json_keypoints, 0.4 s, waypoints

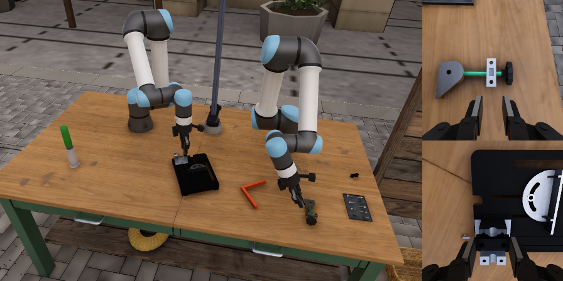R 340 -84 111, 0 0 -100, 89 45 0, 39. L 559 462 91, 11 50 -86, 99 -4 10, 24. Camera 1505 226 1048, -79 -12 -60, -18 98 3
{"right": {"points": [339.1, -83.8, 231.3, 313.2, -97.0, 111.1, 366.1, -70.2, 111.4]}, "left": {"points": [545.6, 402.5, 194.3, 580.5, 461.0, 93.0, 536.7, 462.8, 88.6]}}

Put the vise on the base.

{"right": {"points": [339.2, -83.9, 223.3, 317.7, -95.0, 103.2, 361.5, -72.2, 103.4]}, "left": {"points": [545.0, 401.9, 194.4, 580.2, 460.2, 93.3, 536.5, 462.1, 88.7]}}
